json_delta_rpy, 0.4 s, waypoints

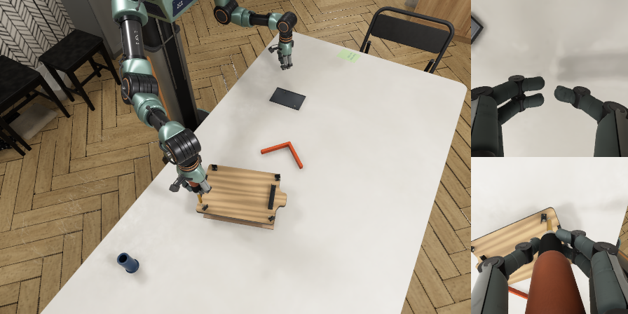R 521 -590 227, -3 1 -100, -100 0 3, 18, tips 0 -19 145, 12 16 146, -12 18 146. L 423 253 45, 0 1 -100, -76 66 1, 11, tips 0 14 130, 12 -14 131, -12 -14 131. Base. Camera 905 -901 1088, -32 45 -83, 86 52 -5

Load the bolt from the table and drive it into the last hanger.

{"right": {"position": {"x": -0.3, "y": 1.0, "z": -16.5}, "grip": 0.03, "thumb": {"thumb_x": 0.0, "thumb_y": 30.9, "thumb_z": -16.0}, "index": {"index_x": 0.0, "index_y": -24.3, "index_z": -11.1}, "middle": {"middle_x": 0.0, "middle_y": -27.8, "middle_z": -13.8}}, "left": {"position": {"x": 0.1, "y": 0.0, "z": 0.0}, "rotation": {"roll": 0.0, "pitch": 0.1, "yaw": 0.0}, "grip": 0.08, "index": {"index_x": 0.0, "index_y": -0.1, "index_z": 0.0}, "middle": {"middle_x": 0.0, "middle_y": 0.6, "middle_z": 0.4}}, "base": {"forward": 0.0, "left": -0.1, "turn_left": 0.0}}
